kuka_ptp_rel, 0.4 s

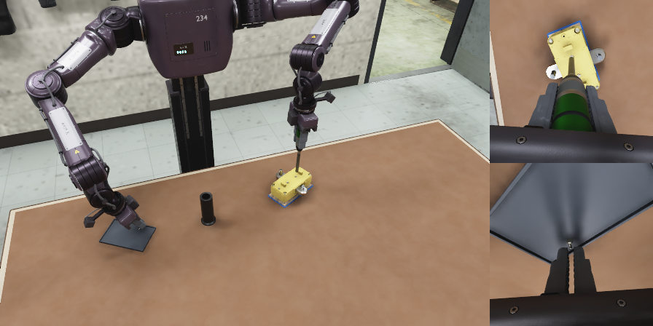R joints 66 52 -93 71 -64 18 -1, 474 -281 785, -13 40 -91, -95 -32 0, 5. L joints 112 54 -120 109 -73 9 53, 456 255 966, 0 -3 -100, 100 0 0, 29. Torso joints 759. Base. Camera 1359 -214 1736, -72 23 -65, 31 95 -1

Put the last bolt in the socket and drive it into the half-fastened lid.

R: PTP_REL {A1 -0.08, A2 -1.12, A3 -0.49, A4 -2.74, A5 0.05, A6 0.90, A7 -1.44}
R: GRIP(7.6)
L: PTP_REL {A1 0.95, A2 0.22, A3 0.71, A4 0.21, A5 -1.28, A6 0.89, A7 -0.02}
L: GRIP(0.0)
